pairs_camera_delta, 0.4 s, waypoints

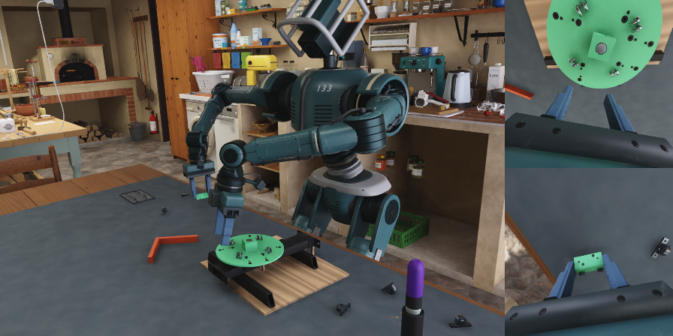R -194 95 1613, 6 96 26, -89 17 -42, 47. L -76 166 1053, -17 96 23, 31 28 -91, 55. Base. Camera 584, -5 -96 -28

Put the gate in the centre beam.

R: position x=+18 y=-25 z=-59 rotation rx=-4.3 ry=+26.7 rz=-1.4 grip=-10 | L: position x=+9 y=-20 z=+15 rotation rx=+13.9 ry=-19.7 rz=-0.6 | base forward=-1 left=+0 turn_left=+0.0
